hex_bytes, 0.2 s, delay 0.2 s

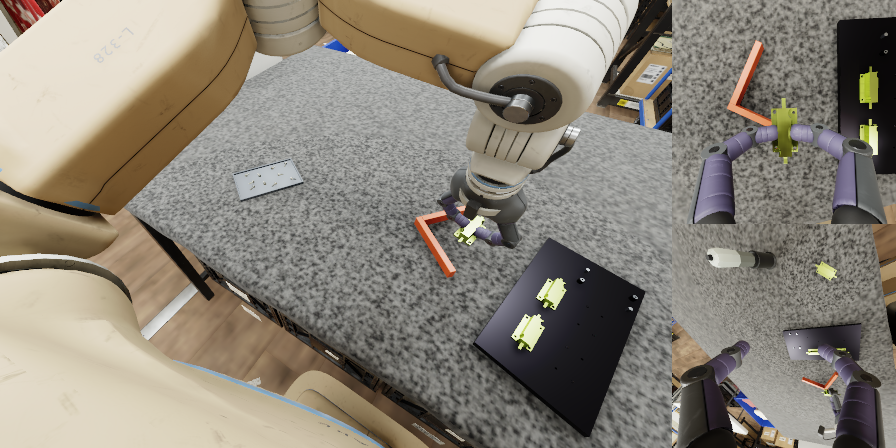R 502 147 24, 18 94 29, -86 29 -42, 80, tips 0 -49 146, 0 48 146. L 216 361 277, 24 94 22, 69 0 -73, 9, tips 0 14 130, 0 -12 130. Base. Head 33 51. Camera 458, 0 78 63, 100 0 0

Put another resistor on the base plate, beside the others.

8028067FA8008008005C98008008008008008007FB8007FA800800800FFF8008008008008008008015387FC800800
